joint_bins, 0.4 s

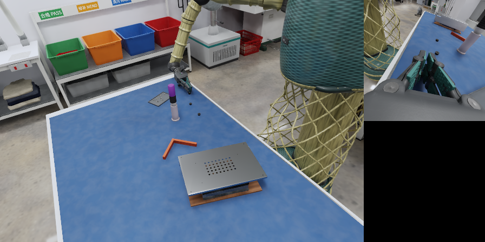R joints 98 33 10 78 28 -79 23, 643 -307 46, -35 88 -33, 93 37 -2, 6. Torso joints 743. Base. Camera 724 1043 831, -1 -79 -61, -99 8 -9

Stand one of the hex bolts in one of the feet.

127 128 128 127 128 127 128 0 128 128 128 128
